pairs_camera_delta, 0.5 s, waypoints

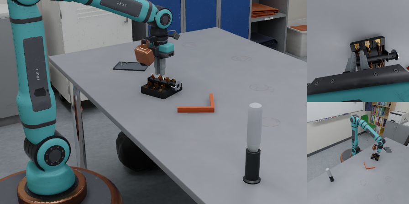R 27 -121 2041, 3 92 40, 78 23 -58, 12. Base. Camera 764, -3 -92 -40

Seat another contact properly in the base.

position x=+1 y=+12 z=+4 | base forward=+0 left=+0 turn_left=+0.0
